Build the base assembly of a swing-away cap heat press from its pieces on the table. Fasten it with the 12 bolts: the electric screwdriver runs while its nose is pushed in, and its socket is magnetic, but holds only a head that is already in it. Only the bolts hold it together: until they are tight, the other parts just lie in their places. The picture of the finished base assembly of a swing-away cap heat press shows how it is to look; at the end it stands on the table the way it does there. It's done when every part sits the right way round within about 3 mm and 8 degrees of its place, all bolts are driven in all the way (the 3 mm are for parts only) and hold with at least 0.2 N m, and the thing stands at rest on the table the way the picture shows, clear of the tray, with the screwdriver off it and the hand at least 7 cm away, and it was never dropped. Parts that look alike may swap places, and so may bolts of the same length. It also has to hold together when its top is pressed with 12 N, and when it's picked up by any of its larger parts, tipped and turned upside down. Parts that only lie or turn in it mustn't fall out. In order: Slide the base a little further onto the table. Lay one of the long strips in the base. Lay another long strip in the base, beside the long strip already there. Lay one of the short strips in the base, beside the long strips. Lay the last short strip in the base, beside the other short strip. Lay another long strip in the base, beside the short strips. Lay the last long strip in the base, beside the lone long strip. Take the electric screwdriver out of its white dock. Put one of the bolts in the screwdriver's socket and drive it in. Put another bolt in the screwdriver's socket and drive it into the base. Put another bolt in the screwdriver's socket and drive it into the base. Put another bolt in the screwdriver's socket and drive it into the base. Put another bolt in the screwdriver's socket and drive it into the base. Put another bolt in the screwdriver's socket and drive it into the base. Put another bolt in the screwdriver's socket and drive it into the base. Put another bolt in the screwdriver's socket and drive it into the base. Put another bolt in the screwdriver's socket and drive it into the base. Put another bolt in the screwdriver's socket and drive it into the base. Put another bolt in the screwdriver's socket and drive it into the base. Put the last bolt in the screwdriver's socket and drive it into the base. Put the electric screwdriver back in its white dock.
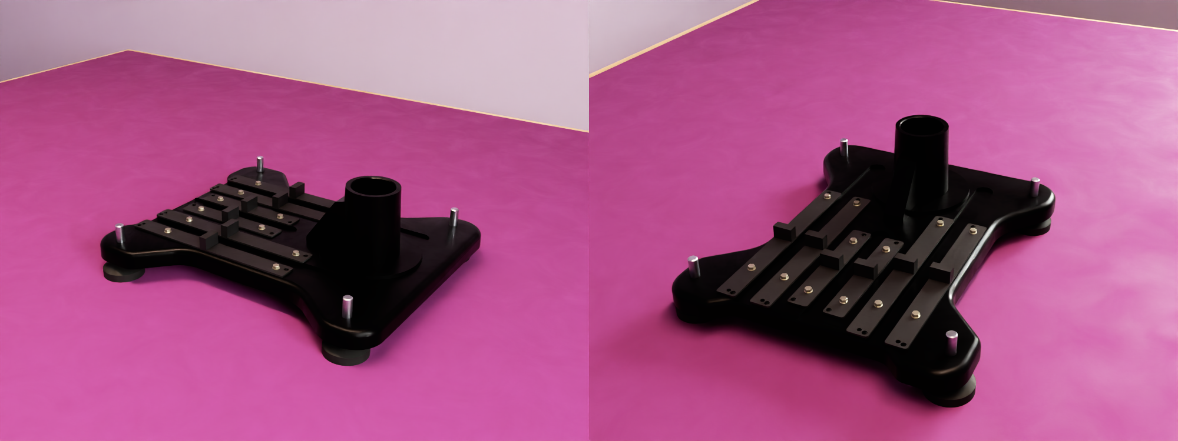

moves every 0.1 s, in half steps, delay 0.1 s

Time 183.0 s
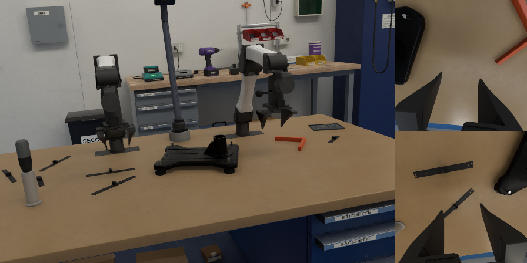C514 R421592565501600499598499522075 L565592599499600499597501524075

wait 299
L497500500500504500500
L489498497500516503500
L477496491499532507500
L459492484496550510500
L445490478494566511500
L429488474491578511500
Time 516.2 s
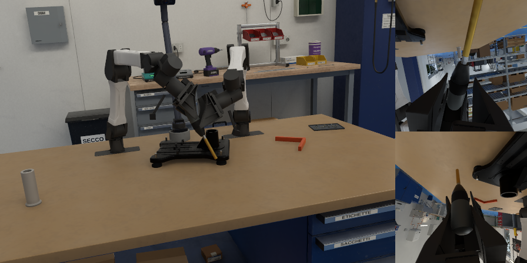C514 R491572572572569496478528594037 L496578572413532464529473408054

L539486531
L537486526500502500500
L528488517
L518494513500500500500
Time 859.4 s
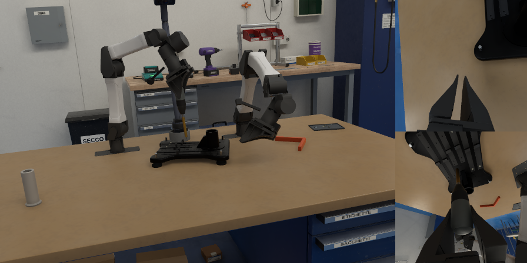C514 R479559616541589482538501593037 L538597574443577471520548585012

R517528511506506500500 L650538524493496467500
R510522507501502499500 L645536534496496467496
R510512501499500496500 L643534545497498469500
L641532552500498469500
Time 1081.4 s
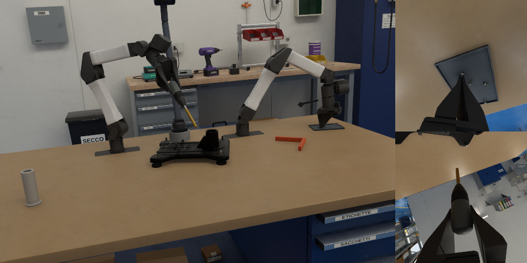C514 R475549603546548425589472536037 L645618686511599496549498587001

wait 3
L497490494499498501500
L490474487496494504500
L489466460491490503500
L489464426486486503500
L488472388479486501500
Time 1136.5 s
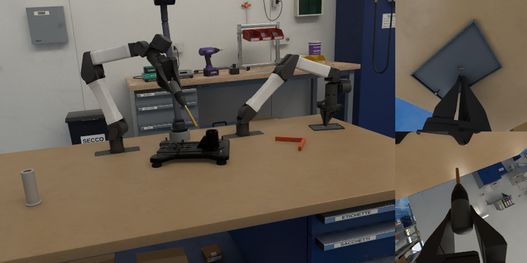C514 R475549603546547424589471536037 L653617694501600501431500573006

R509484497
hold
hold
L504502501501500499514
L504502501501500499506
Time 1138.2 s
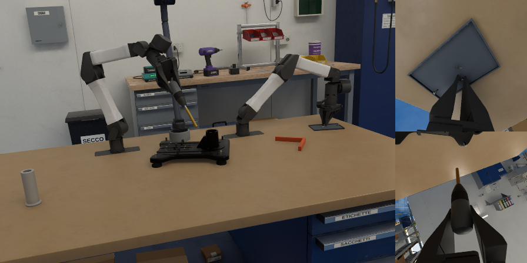C514 R475549603546547425589471536037 L653617695501600503431499572012

L516476507507512487500
L524476510510516485500
L527484510510516482500
L523492509
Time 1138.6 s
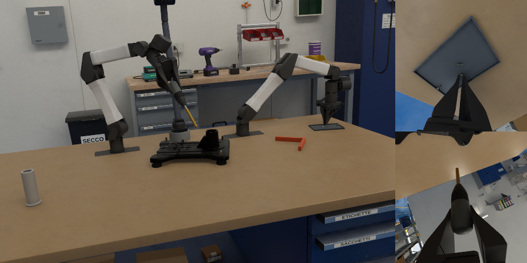C514 R475549603546547425589471536037 L655614695506600505435500576007

L514496506
L508498503
hold
L504496501503502497500
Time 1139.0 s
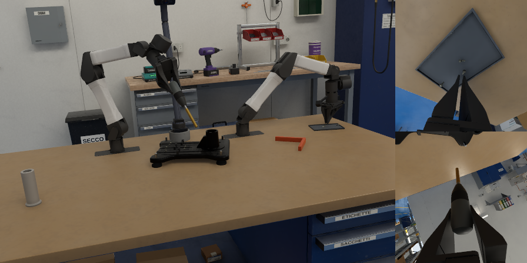C514 R475549603546547425589471536037 L656614695509599506437501578007

hold
hold
hold
hold
L503496503
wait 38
L504498504
L504502507500498497500
L504506510
L506508511501498496500
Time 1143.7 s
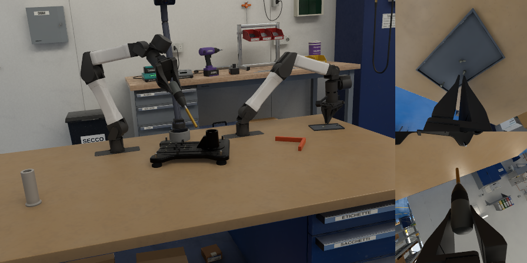C514 R475550603546547425589471536037 L656615696510599506437501577007

L504508510501498496500
L506510509
L506510506
L504508504
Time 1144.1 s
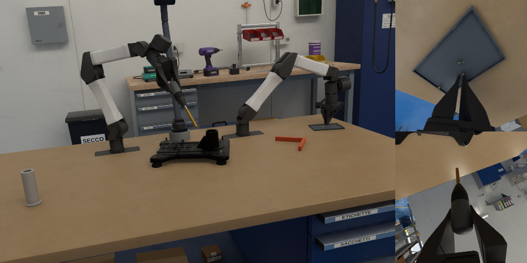C514 R475550603546547425589471536037 L656616697510599506436501577007

L503506503
hold
hold
hold
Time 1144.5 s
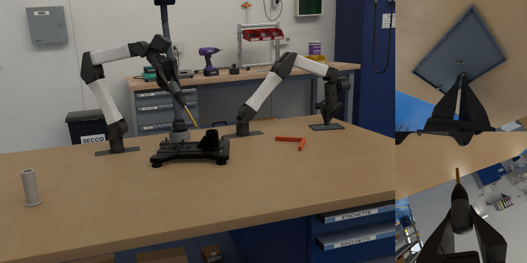C514 R475550603546547425589472536037 L656617697511599506436502577007

L503502503500500500500
hold
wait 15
L501502501500500500493
hold
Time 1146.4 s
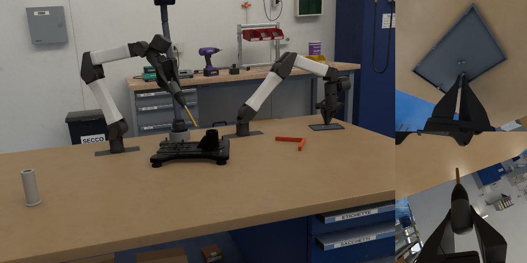C514 R475550603546547425589472536037 L656617697511599506436502577007

hold
hold
hold
hold
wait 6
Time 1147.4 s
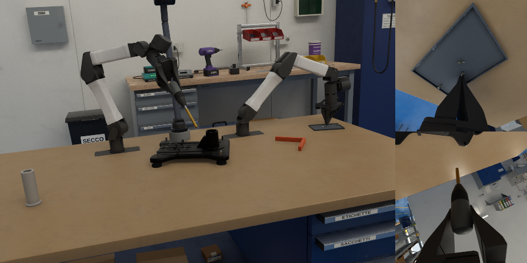C514 R475550603546547425589472536037 L656617697511599506436502577001

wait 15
L497496497
L493480490497498503500
L495468466493500501500
L500456435490500499500
L508458400484504496500
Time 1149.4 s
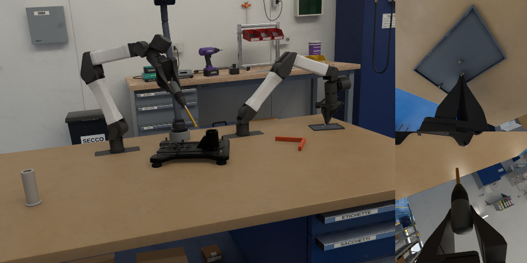C514 R475550603546547425589472536037 L656614694511599505437503577001

L511468374480508494500
L510478361477510494500
L500482357477512497500
L490484356477512497500
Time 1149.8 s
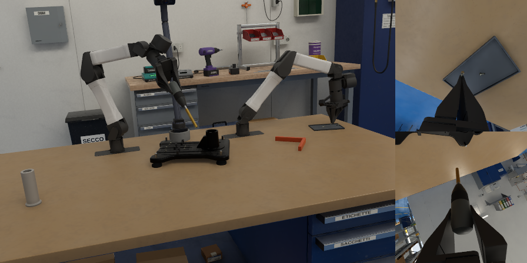C514 R475550603546547425589472536037 L658611676514599497443511581001

L483486354479512498500
L477488354479512498500
L473490356477514500500
L467490355479514501500
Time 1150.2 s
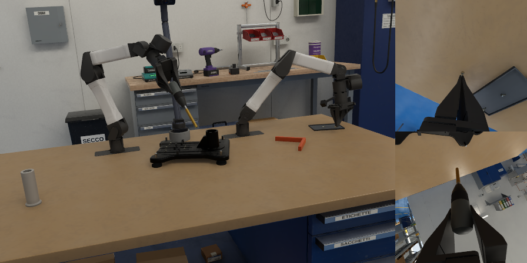C514 R475550603546547425589472536037 L654610655512598487450517585001

L464490358477514503500
L457486360477514503500
L450486364479512504500
L442484367480514506500
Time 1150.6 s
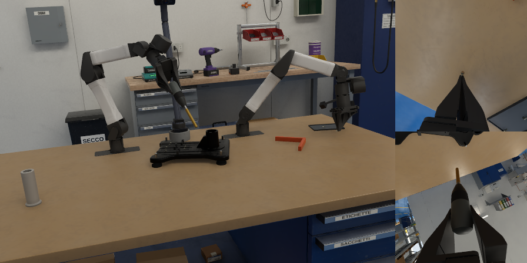C514 R475550603546547425589472536037 L647609634508597478458524588001

L436482369479514507500
L430480372480514508500
L423478376480514508500
L419476381480514511500
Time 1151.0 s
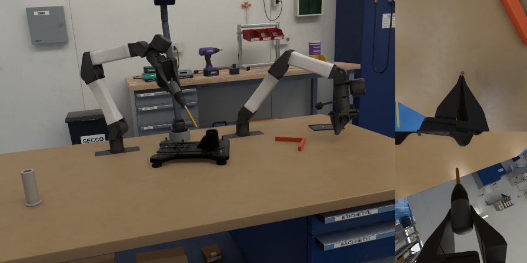C514 R475550603546547425589472536037 L636608616502595470466529589001

L416478386480514511500
L412480390482514513500
L407478395483514514500
L403478399483514514500
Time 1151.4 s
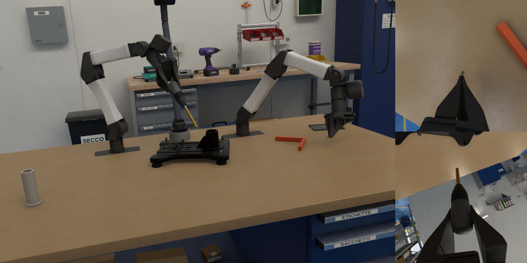C514 R475550603546547425589472536037 L621606598493593463474534590001

L395478404484516515500
L388480411486516517500
L379480417486516517500
L373480423487516518500
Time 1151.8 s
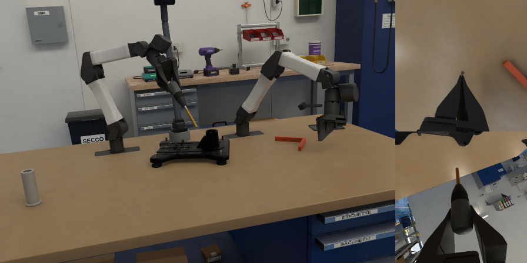C514 R475550603546547425589472536037 L604604586482590460481537591001

L369478427487516518500
L369478433489516520500
L368478440489516520500
L366478444490516521500
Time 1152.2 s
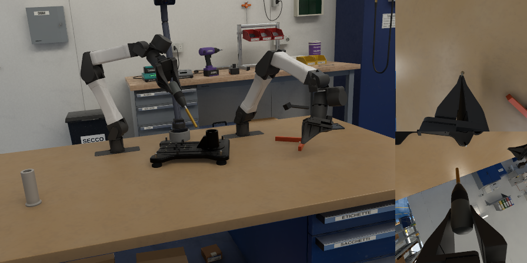C514 R475550603546547425589472536037 L586603577472587459487538591001

L366476447490518521500
L365472451491518523500
L363468458493518524500
L359466468496518524500
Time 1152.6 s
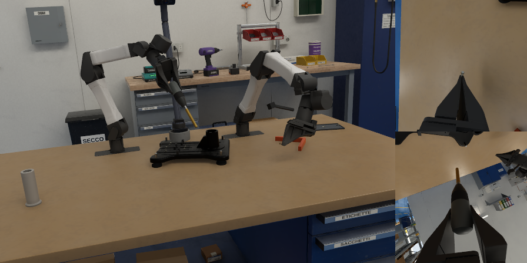C514 R475550603546547425589472536037 L566600571460583461493540591001

L359466476496518524500
L357466489498518524500
L356468499500518525500
L356468507501520524500
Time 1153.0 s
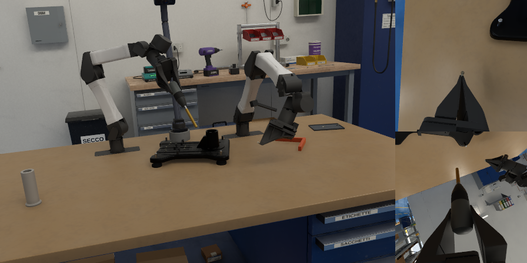C514 R475550603546547425589472536037 L544597569448578466500540592001

L357466512501520524500
L360466515503520523500
L361466519504520524500
L364466524507520524500
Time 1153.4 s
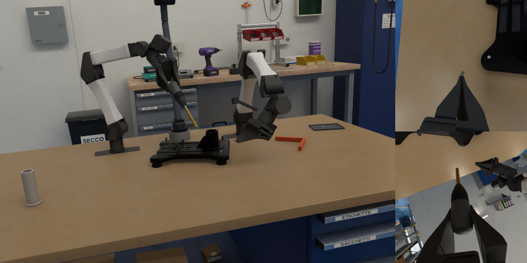C514 R475550603546547425589472536037 L523594572437573475508538592001

L367468533507522524500
L375468541507522521500
L387470544507520518500
L406470545508516514500
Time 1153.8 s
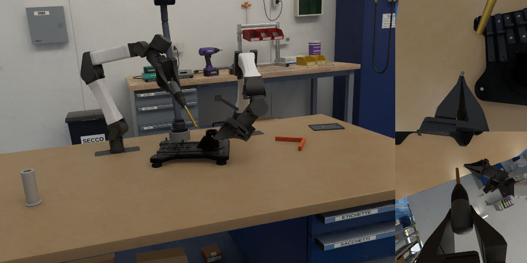C514 R475550603546547425589472536037 L502590579428568487517536592001

L429470539507510510500
L453474532506506506500
L473478524503504503500
L486484514
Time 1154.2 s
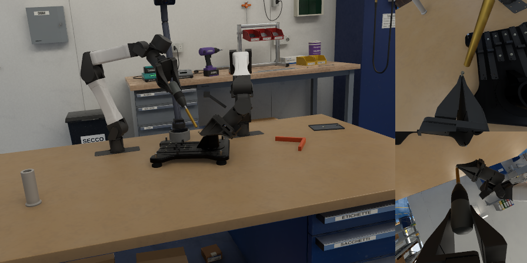C514 R475550603546547425589472536037 L495587583426566492520534592001

hold
L497492506501500501500
L499494504
hold
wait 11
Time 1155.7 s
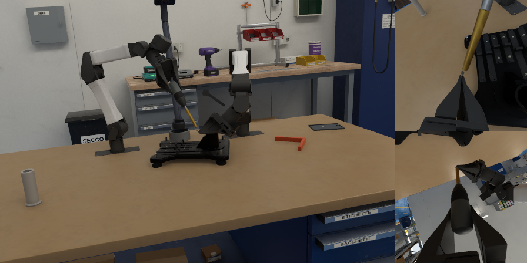C514 R475550603546547425589472536037 L494587584426566492521535591001

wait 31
R510478493496502490500 L500494506499502501500
R511476492494502489500 L501492507
L500490508
L499490510
L497490508501500501500
L497492508
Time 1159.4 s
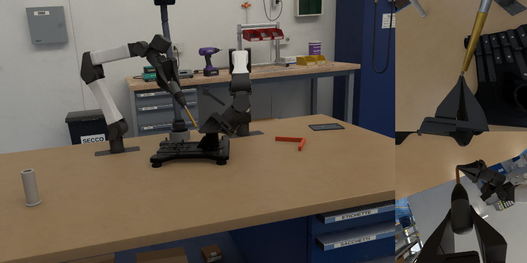C514 R475550603546547425589472536037 L494586584426566492521535591001

L496492507
L494492506
L493490504
L494488503500500503500
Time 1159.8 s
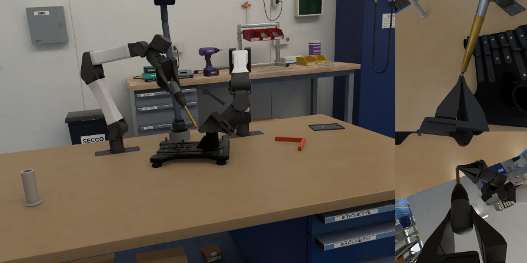C514 R475550603546547425589472536037 L494585585425566492521535591001

L499490501
L503490500
L504492501
hold
L497492506
L494492506499502504500
L491492506
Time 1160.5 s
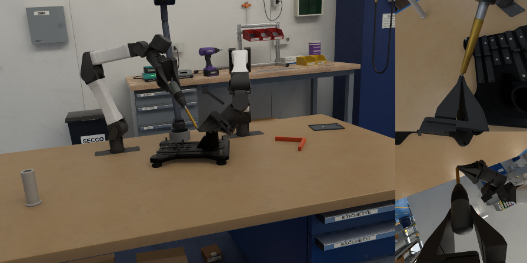C514 R475550603546547425589472536037 L494585585425566491521535591001

L490494504500500503500
L492496500500500503500
hold
L496494499
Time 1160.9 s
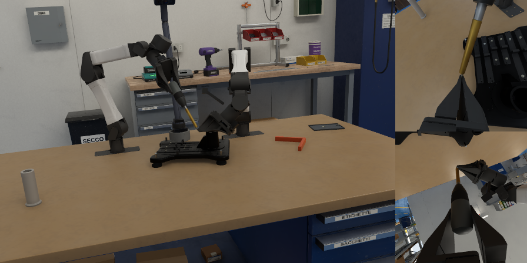C514 R475550603546547425589472536037 L493585585425566492521535591001

L500494500
L501492499
L503490500
L503488503500502503500
L501488504
L497488506500502503500
L494490506
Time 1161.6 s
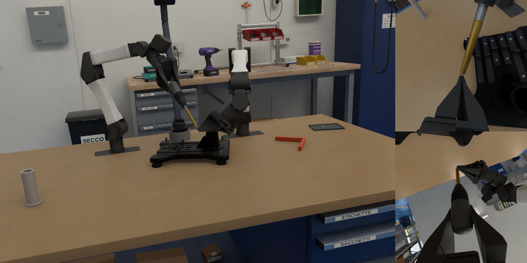C514 R475550603546547425589472536037 L493585585425566492521535591001

L493492504
L493494504
L494494503501500504500
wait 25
R513476493493500490500
R517474494487488496500 L496490504
R520474494482476504500 L494488506500502506500
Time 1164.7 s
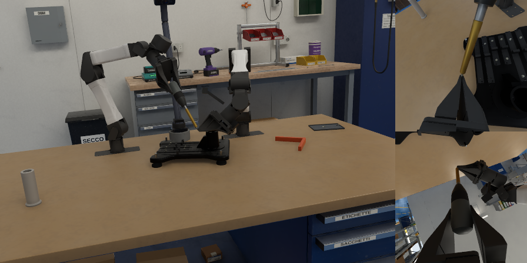C514 R475550603546547425589473538037 L493585585425566492521535591001

R523474497473460513500 L494486506
R524474499467450518500 L496484504497502506500
R524474502463442522500 L499484504
R523474503460438522500 L500486503
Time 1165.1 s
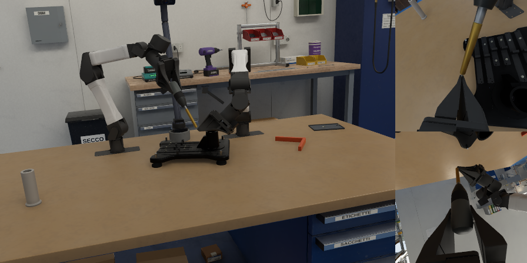C514 R475550603555546430581489557037 L493584585425565492521536591001

R523476503459436524500
R521478502459436524500 L497490503
R521478502460436525500 L493492501
R520480503460436525500 L492492500
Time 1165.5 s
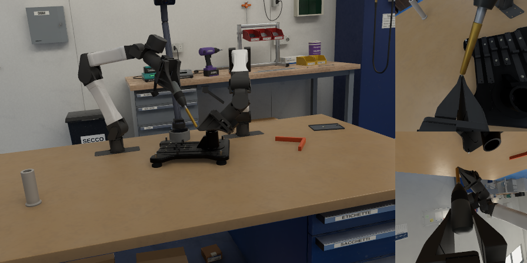C514 R475550604565546440563510577037 L494584585425565492521536591001

R516482504462436527500 L492494500
R513486507463436528500 L490494501
R513486507463436528500 L491494503500500503500
R513486507463436528500
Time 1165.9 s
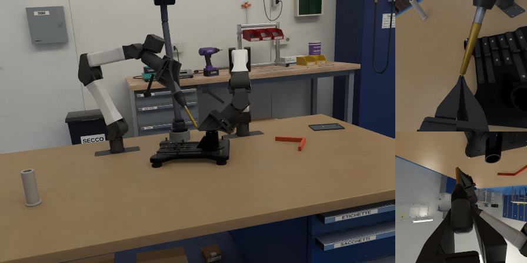C514 R475550604572550452539529588037 L493584585425566491521536591001

R513486504464440527500
R513484502467448521500 L494492503
R513482499474462514500 L497492503
R511480494 L500492503
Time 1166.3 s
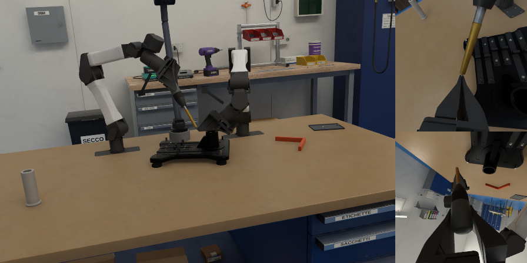C514 R475551605574554461517541589037 L493584586425566491521536591001

R513474490487488496500 L501490501500502503500
R514472489490494490500 L503494500499502501500
R517470489490498487500 L506500497497502500500
R517468489 L507510496499500499500
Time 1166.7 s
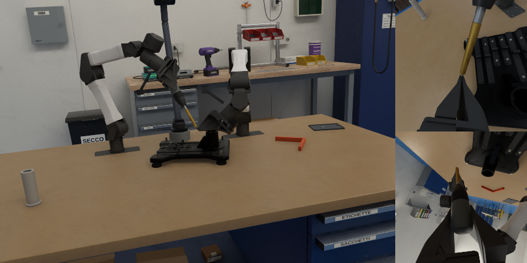C514 R475551604575555463512544589037 L494584585425566491521536591001

L507514493
L507516493500500497500
L507516493
L507514493
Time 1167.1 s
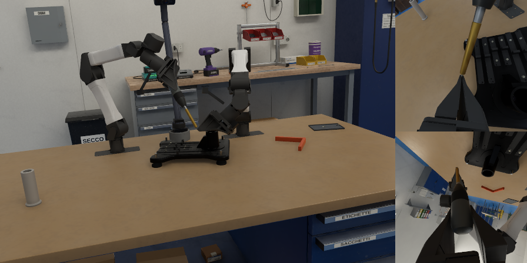C514 R475551604575555463512544589037 L494585585424565491520536591001

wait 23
L507512496
L506508497499500496500
L504504499499500499514
L504504499499500499511
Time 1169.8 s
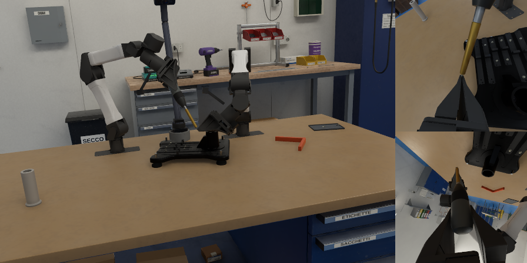C514 R475551604575555463512544589037 L494585585424564492520536591001

hold
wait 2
L503504500
L504504501500502500500
L507504501
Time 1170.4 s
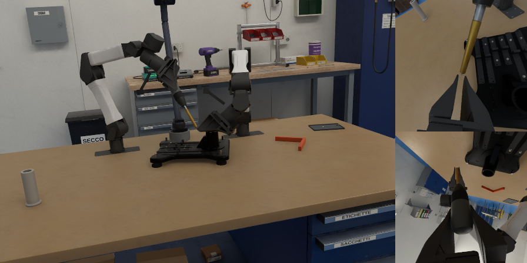C514 R475550604575555463513544589037 L494585584424564491520536591012

L508502500
L511502500
L513502499500502503500
L513504496
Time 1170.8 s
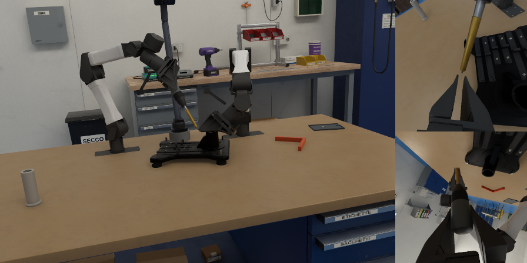C514 R475550604575555463513544589037 L496585584424565491520536591012

L511504494
L507500496500502503500
hold
hold
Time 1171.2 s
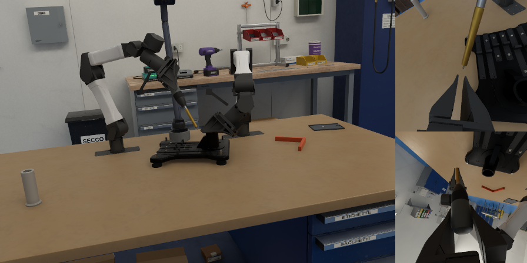C514 R475550604575555463513544589037 L497586583424565491520537591012

hold
hold
hold
hold
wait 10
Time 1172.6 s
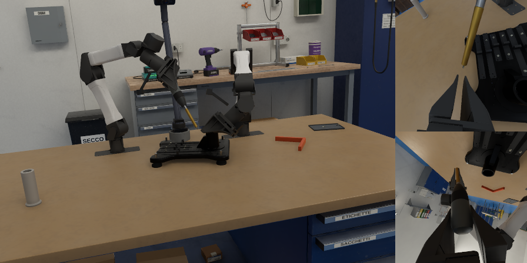C514 R475550604575555463513544589037 L497586583424565491520536591012

hold
hold
hold
hold
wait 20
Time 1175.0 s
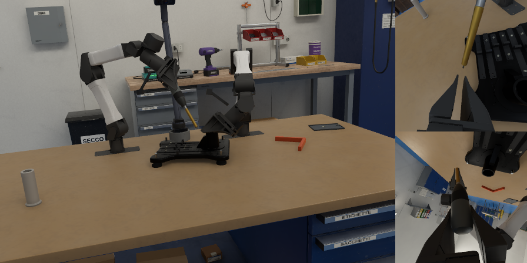C514 R475550604575555463513544589037 L497586583424565491520537591012

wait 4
R513476493496500490500 L503502500499502501500
R510490499510508496500 L510514493494504500500
R507506504527518504500 L527526485489506494500
R511518509545528514500 L553538476482506487500
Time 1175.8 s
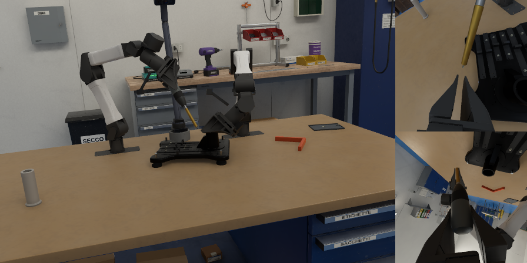C514 R475550604574556463513542590037 L498587583424565491521537591012

R515524510558538524500 L581544471478504480500
R523526509565546529500 L608546470473502473500
R527530510566552533500 L627548473472502469500
R528536509565554534500 L639548481473502467500
